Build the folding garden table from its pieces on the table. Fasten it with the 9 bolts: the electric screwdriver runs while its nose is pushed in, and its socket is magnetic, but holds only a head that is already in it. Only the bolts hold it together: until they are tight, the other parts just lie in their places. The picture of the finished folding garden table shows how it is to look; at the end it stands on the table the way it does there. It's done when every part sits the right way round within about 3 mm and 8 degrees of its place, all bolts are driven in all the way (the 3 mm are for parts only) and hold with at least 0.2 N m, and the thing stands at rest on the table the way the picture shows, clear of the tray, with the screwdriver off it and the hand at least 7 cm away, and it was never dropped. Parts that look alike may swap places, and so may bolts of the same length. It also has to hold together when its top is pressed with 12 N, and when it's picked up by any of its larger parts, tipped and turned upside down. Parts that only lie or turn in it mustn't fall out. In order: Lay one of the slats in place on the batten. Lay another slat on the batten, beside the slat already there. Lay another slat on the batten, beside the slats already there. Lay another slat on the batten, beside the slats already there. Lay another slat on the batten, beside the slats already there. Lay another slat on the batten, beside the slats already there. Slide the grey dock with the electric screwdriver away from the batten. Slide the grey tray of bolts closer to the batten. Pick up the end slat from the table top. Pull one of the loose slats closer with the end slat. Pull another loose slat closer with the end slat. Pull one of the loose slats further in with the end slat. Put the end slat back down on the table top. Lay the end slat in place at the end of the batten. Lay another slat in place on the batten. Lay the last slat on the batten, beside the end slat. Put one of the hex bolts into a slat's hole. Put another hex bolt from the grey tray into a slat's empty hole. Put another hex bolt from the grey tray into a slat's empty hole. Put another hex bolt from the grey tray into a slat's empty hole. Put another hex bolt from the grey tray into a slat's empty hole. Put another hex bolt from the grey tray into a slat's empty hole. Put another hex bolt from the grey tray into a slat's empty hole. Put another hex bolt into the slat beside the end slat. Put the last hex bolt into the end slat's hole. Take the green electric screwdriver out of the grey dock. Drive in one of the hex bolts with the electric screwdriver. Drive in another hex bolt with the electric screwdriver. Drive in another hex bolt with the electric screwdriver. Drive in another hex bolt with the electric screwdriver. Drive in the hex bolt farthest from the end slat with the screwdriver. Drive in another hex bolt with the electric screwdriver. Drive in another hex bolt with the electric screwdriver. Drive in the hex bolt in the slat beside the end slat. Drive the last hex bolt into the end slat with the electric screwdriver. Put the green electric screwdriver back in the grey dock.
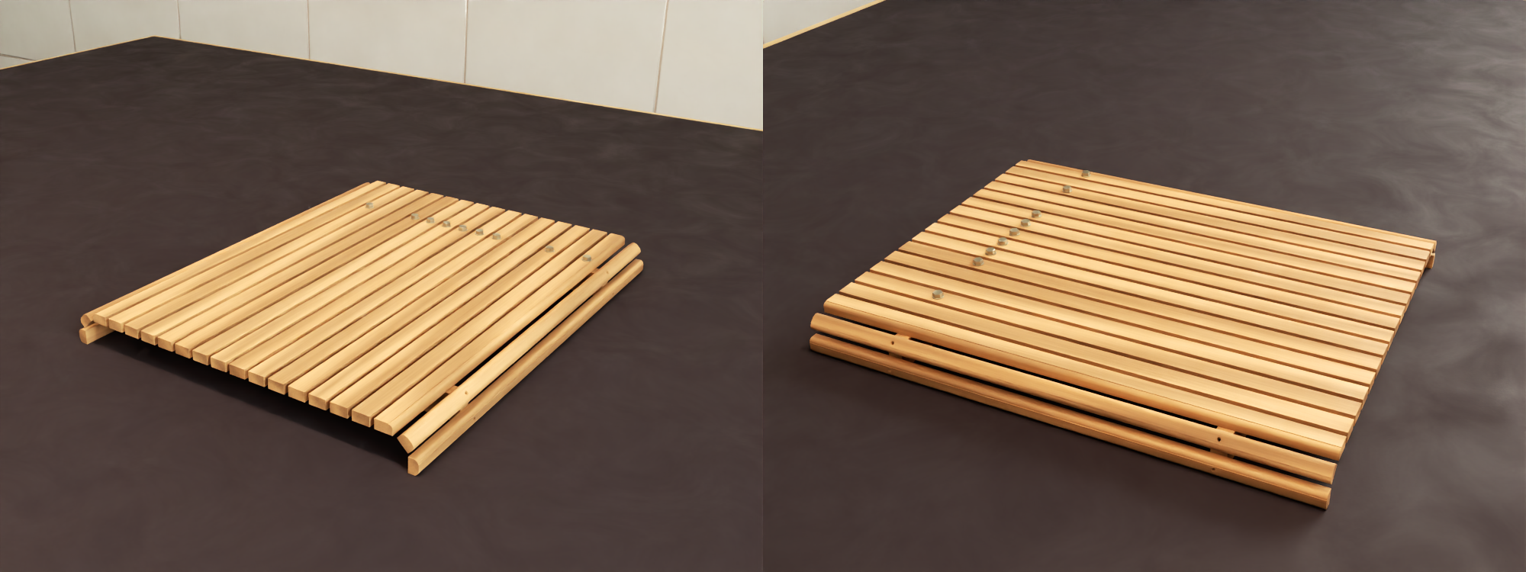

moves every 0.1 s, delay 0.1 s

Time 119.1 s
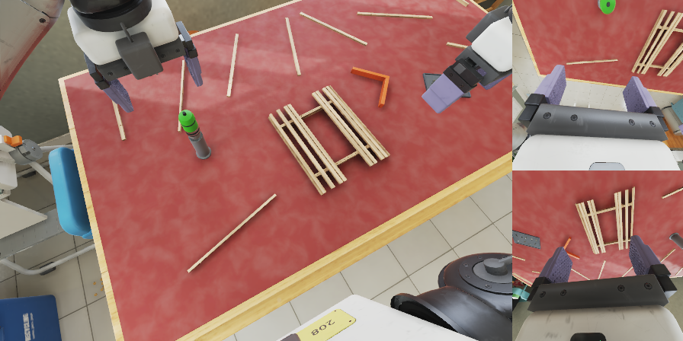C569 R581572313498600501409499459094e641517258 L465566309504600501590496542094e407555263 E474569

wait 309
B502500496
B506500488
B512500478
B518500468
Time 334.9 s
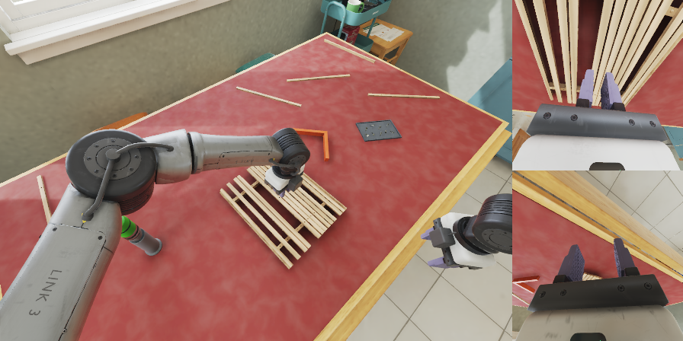C556 R600632284498600499484499401050e652571222 L517643328504600501574496567015e448567294 E502557

E648493
E650494
E639494
E617495
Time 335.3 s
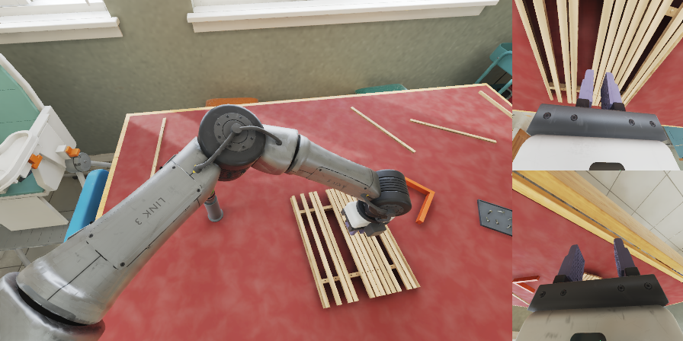C555 R613637223498600500434499425050e624576143 L566647304504600499598496518015e489572312 E533555

E585496
E550498
hold
hold
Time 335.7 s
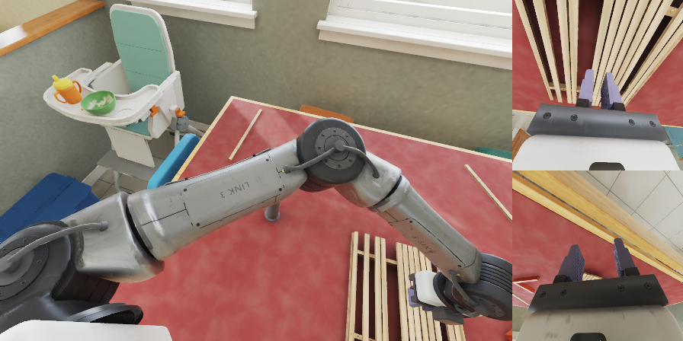C554 R595633169499600501407499464050e568572093 L591643263503600497595496470015e526568305 E557554

hold
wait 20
L500500500500500500534
L500500505
L499499511
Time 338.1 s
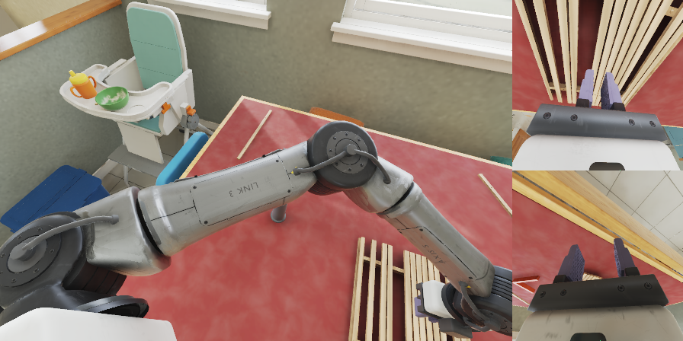C554 R591633165499600501405499469050e560572091 L592643260503600497594496465015e530568305 E558554

L498498524
L497497536499501500500
L495497546499501501500
L494497552499501501500
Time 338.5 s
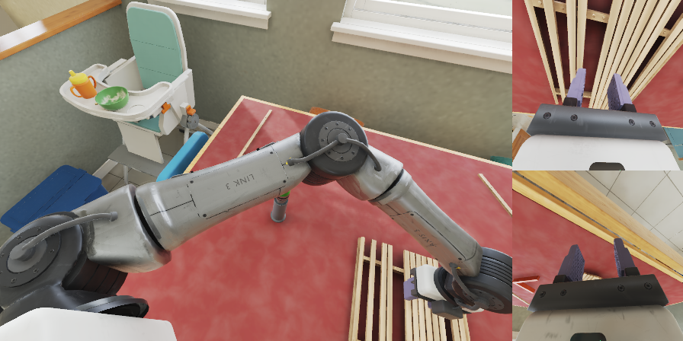C554 R591633165499600501405499469050e560572091 L592642269503600497593496465042e527567311 E558554

L493498554
L491498553499501500500
L489498553499501501500
L488497554
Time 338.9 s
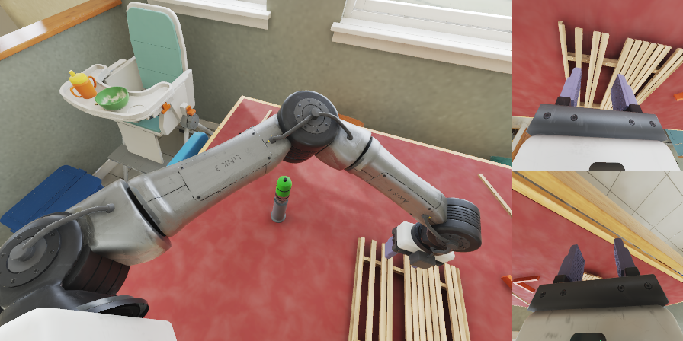C554 R593633166499600501405499468050e563572091 L588641291503600495594496465049e518567323 E558554

L486497554499501501500e477496525
Re500500500 L484497554
L482498554
L479499553499501501500
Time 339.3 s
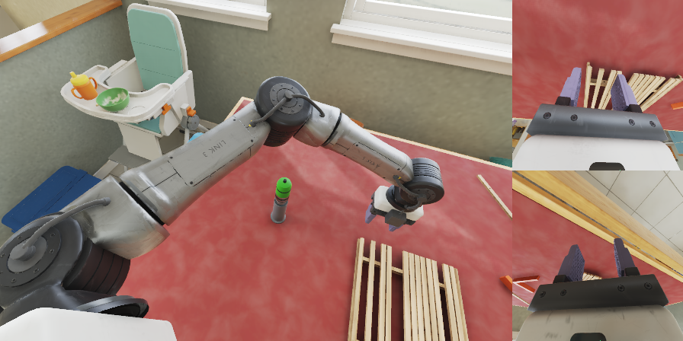C554 R587630160499600501405499470050e555569085 L580638308501600493592496462049e506565330 E558554

L478496552e474497521
Re500500500 L477499550499501500500
L476498547e474498518
L473500544499501501500
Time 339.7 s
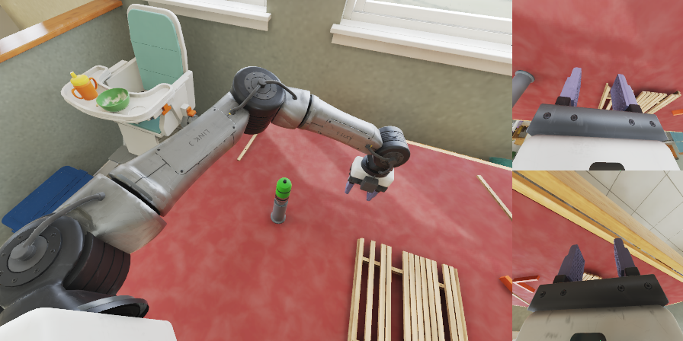C554 R587631160499600501405499470050e556569085 L571637330501600492592496461049e495565339 E558554

L472495544
L470500545499501501500
L467499544
L465499543499500501500
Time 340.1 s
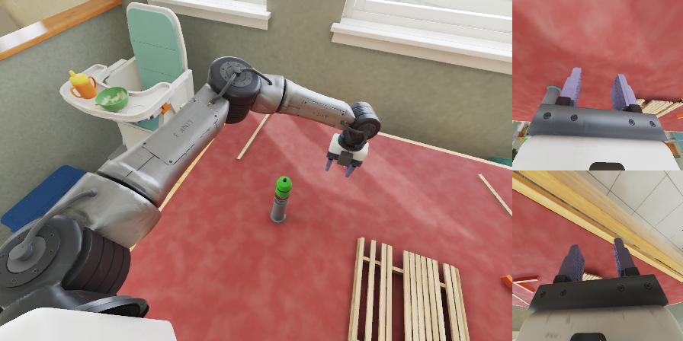C554 R593633166499600501405499468050e563572091 L561639354500600491592496461049e485568350 E558554

L463499542499501501500e471498511
L462499541
L460499539499501500500
L458499538
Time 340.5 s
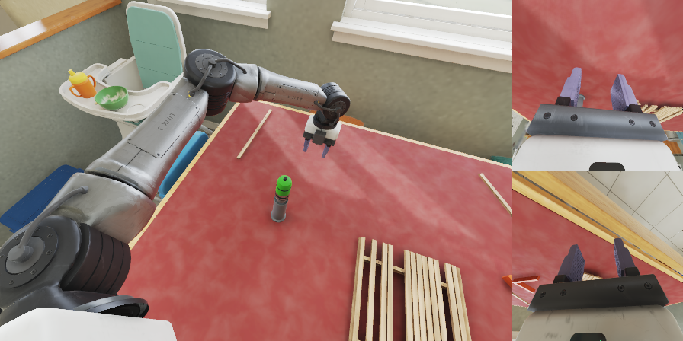C554 R593632166499600501405499468050e562572091 L545637372499599489592496460049e472567355 E558554

L457502536499501501500
L456501535
L455501533499501501500e471499505
Re501497501 L453501532
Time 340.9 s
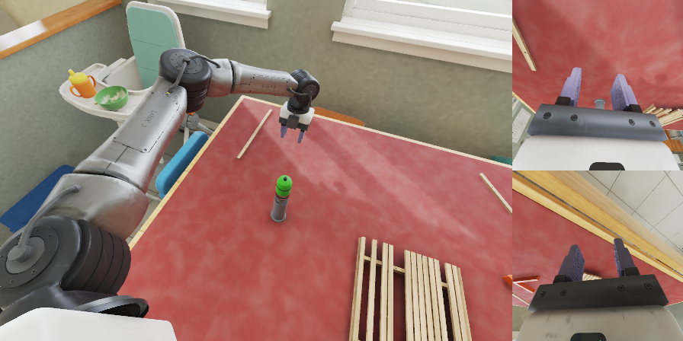C554 R591632165499600501405499469050e560572091 L529637388499599488591496458049e460568360 E558554

L453502530499501501500
L454503527
L457500525e476499501
L460502523499501500500
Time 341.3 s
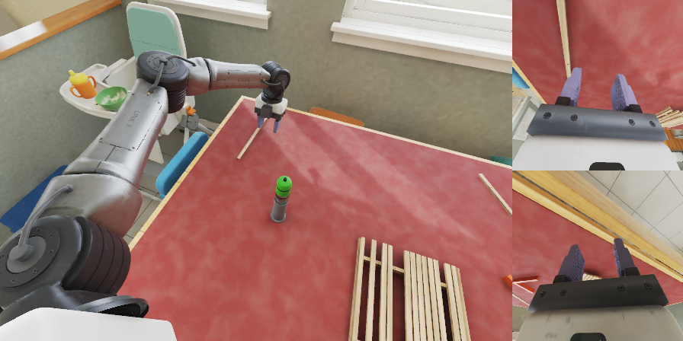C554 R593632166499600501405499468050e563572091 L508638399498599486591496458049e447569359 E558554

L468502517
L478501511
L489500506
hold
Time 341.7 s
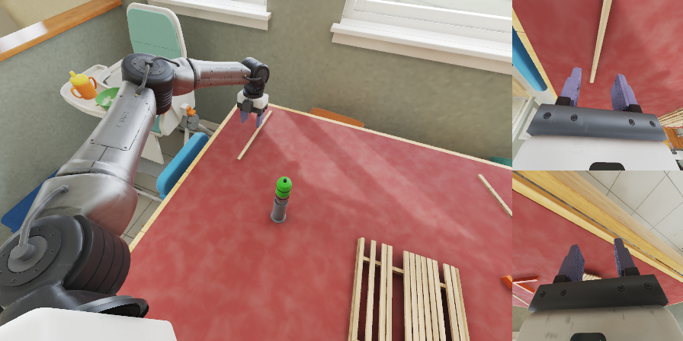C554 R592633166499600501405499468050e563572091 L494640407498599485590496457049e440571359 E558554

hold
hold
hold
hold
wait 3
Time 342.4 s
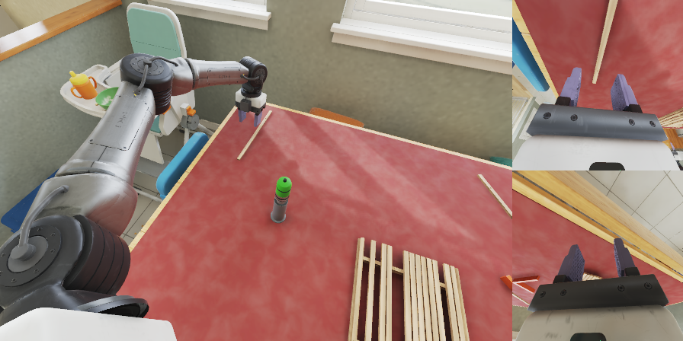C554 R591633165499600501405499469050e560572091 L495640408498599485590496456049e441571361 E558554

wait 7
L500500500500500500475
L500504498501500500500
L499511494503500499500
L497522489505500498500
L496532485507500497500
L497535486507500496500
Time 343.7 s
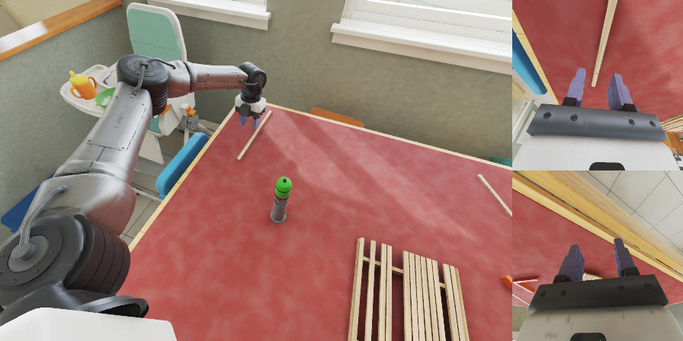C554 R593633166499600501405499468050e563572091 L493645405499599490590496457034e436572359 E558554

L498533489506500497500
L499527493503500498500
L500522497
L500514500
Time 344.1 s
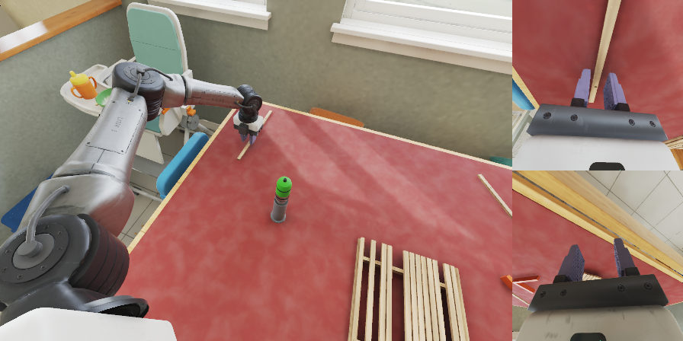C554 R591633165499600501405499469050e560572091 L494658401502600498590497456024e434576360 E558554

L500508501e504500501
Re499503500 L500504500
Le500499500
Re501495501
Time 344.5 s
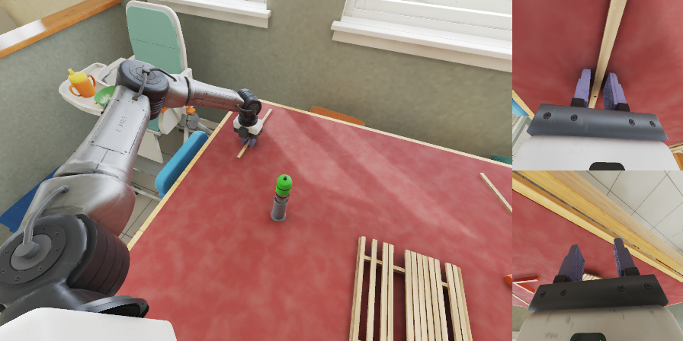C554 R591631165499600501405499469050e560572091 L494661401503600498590496456024e436574361 E558554

L499501500500500500475e498503500
Re501495501
L499501500e498503500
Re501496500
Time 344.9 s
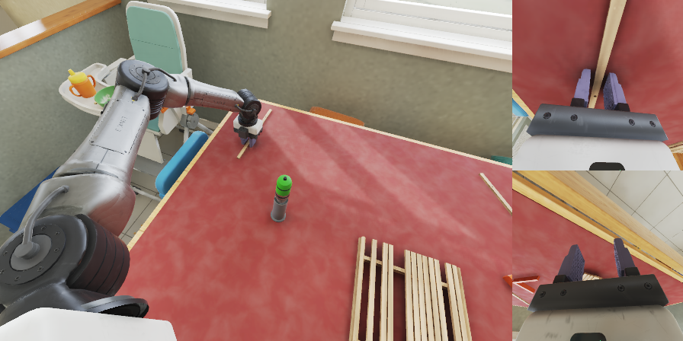C554 R592632166499600501405499468050e562571091 L491661400503600498590496457024e434574359 E558554

Le499503500
Re501496500
hold
hold
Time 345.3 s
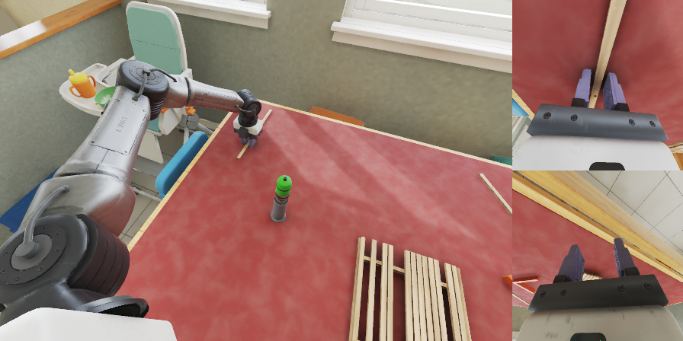C554 R593632166499600501405499468050e562572091 L491661400503600498590496457019e434575359 E558554

hold
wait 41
R500500500500500500480
R500500503501500501500 L500498500
R500499508503499502500 L500494499
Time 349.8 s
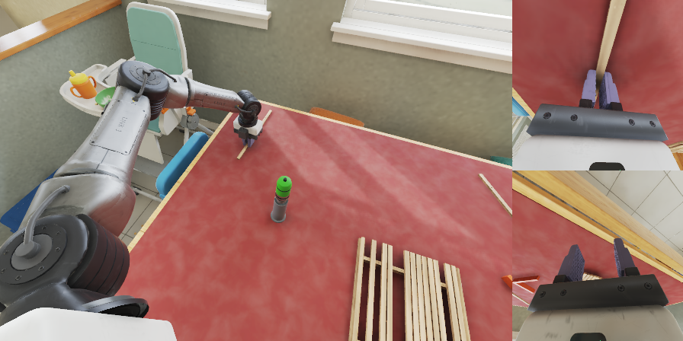C554 R593632166499600501405499468050e563572091 L491662400503600498590496457010e434575358 E558554

R501498517505498503500 L501484498
R501497527509498505500 L503475497499499500500
R501496535511497506500 L507468491497498498500
R500496538513497507500 L513465483494496497500
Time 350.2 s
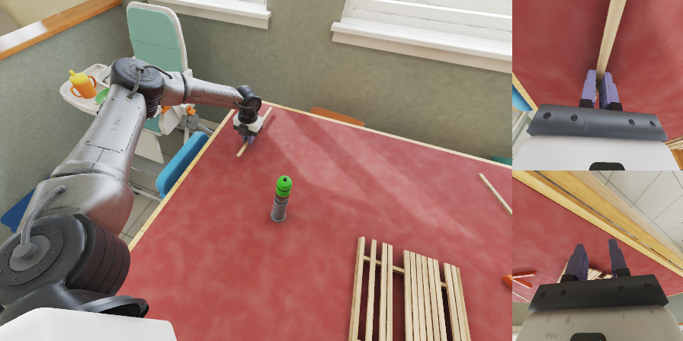C554 R591632172494599509406497467030e564571094 L494656401503600497590496456010e433573361 E558554

R498495540514497507500 L519465473491495495500
R497494542515497508500 L525467465489493494500
R496493543515496508500 L530469460486492494500
R497494543515496507500e519496521 L534470456484492493500
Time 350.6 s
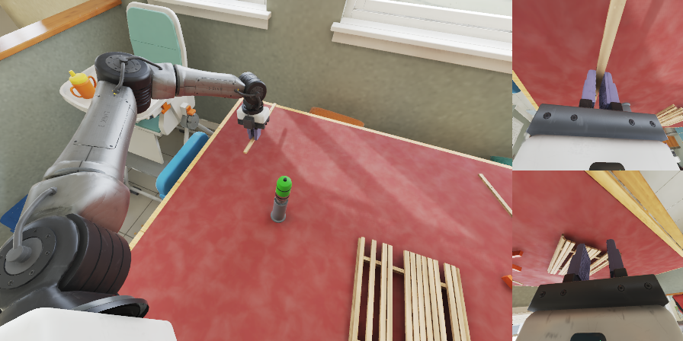C554 R591630189483595527408494462030e571570101 L501641390510599487592486464010e429569360 E558554

R497494544515497507500 L535471454484491493500
R498494543516497507500 L535473453484491493500
R498494543516497507500 L534475453483492494500
R498493543516497507500 L534475454482492494500
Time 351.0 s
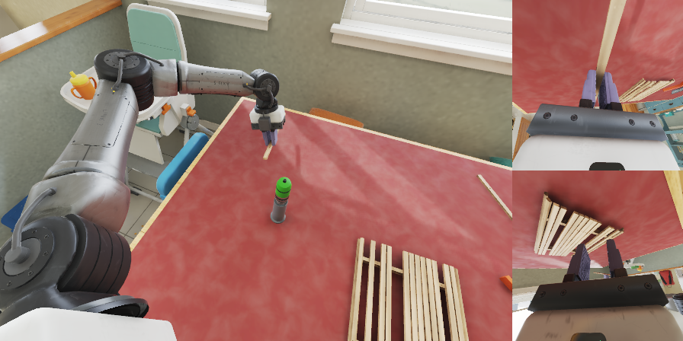C554 R589625208471584545411494456030e579567111 L514627373522592468594471481010e430564361 E558554

R498493543516497507500e516505524 L534474454482492495500
R498493541515497506500 L535473455483492495500
R499493540515498506500 L535473455483492495500e516497501
R499493541516498506500 L534474454482493496500
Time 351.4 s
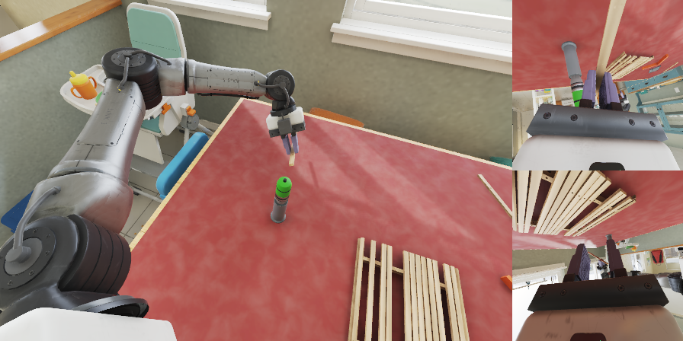C554 R590625225461569560414495449030e588572120 L528618352534580450592462501010e435567359 E558554

R499494542516498506500 L534475455481493496500
R499493542516498506500e510519527 L534476455481494496500
R499493542516498506500 L534477455481494497500
R499492542516499506500 L534477455481494497500
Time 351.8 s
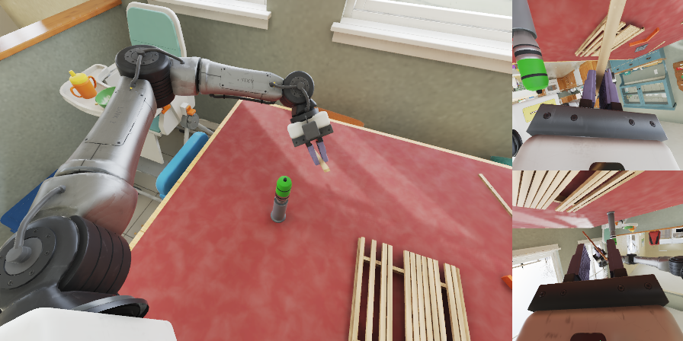C554 R588621242454550573415499447030e591580131 L543607334542563435589459519010e444566361 E558554

R499493543517499506500e503538529 L535479454481494498500e527505498
R499492543517499505500e499545531 L535479452480495498500
R499493541516499505500e495549532 L536480452479496498500
R499492539515499505500e491547533 L535481452479496498500
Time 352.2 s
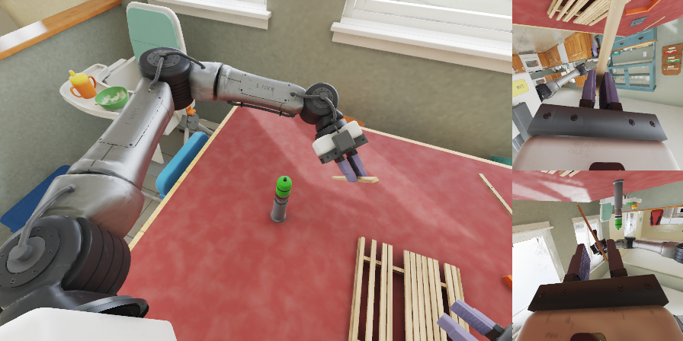C554 R588618260449527581416505446030e593594144 L557597314549542424586465536010e455568360 E558554

R500493536514500505500e487545534 L534481453480496498500
R500493533514500505500e484542535 L534480454480497498500
R500495526511500504500e485534529 L533480458481498498500
R500497518507500503500 L529481462483498499500
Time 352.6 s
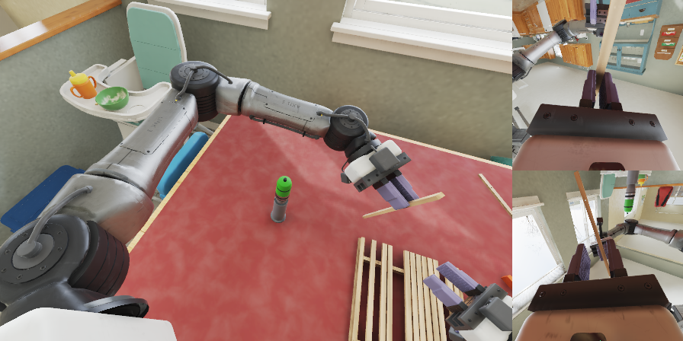C554 R588615275447506584416511446030e588613158 L571589295553518417584475548010e470574357 E558554

R500498510504501501500 L523484471486498499500
L515489480491499499500
L508494490495500499500
L503497496
